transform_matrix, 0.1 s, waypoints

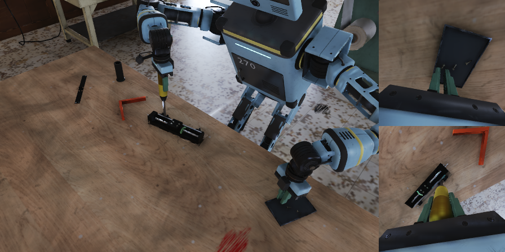R 465 -216 197, 0 0 -100, -34 -94 0, 35. L 476 392 29, 12 -5 -99, 38 92 0, 10. Base. Camera 1092 535 879, -53 -50 -68, -70 72 1
right matrix: 0.940 -0.342 0.002 0.465 -0.342 -0.940 0.003 -0.216 0.001 -0.004 -1.000 0.197; gripper: 0.035
left matrix: -0.916 0.381 0.123 0.476 0.379 0.924 -0.047 0.392 -0.131 0.004 -0.991 0.029; gripper: 0.010
base: 0.000 0.000 0.000

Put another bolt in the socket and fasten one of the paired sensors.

right matrix: 0.940 -0.342 0.001 0.465 -0.342 -0.940 0.003 -0.216 0.000 -0.003 -1.000 0.197; gripper: 0.025
left matrix: -0.920 0.374 0.120 0.476 0.371 0.927 -0.045 0.392 -0.129 0.003 -0.992 0.030; gripper: 0.011
base: 0.000 0.001 0.000
